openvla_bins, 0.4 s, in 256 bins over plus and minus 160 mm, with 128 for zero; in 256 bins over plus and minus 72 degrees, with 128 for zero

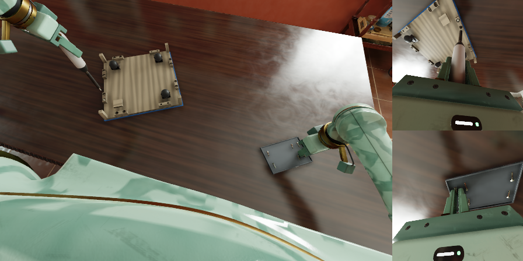R 364 73 571, 0 43 90, -96 25 -12, 7. L -362 -233 492, 14 16 98, -89 -40 19, 30. Base. Camera 1321, 0 -44 -90

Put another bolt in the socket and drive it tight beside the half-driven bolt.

128 128 128 128 128 128 9 128 128 128 128 128 128 0 128 128 128
